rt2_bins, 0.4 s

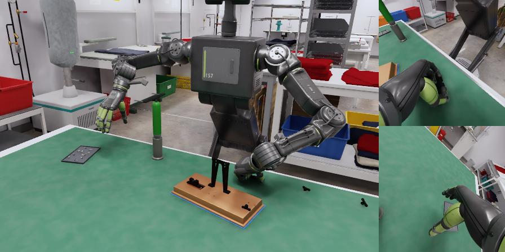R 411 -309 137, 0 0 -100, 100 0 0, 96, tips 15 -12 123, 21 106 124, 4 106 125, -13 107 122, -28 104 102. L 312 229 -2, -43 14 -89, 31 95 0, 15, tips 17 -25 107, 17 -67 108, 6 -44 68, -10 -41 60, -21 -40 55. Base. Camera 1268 457 562, -83 -43 -36, -46 89 1

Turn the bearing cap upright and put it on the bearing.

0 128 128 128 128 128 128 0 128 128 128 128 128 128 128 128 128 128 128 128 128 128 128 129 128 140 128 104 142 224 128 128 128 128 128 128 128 128 128 128 128 127 128 128 128 128 128 128
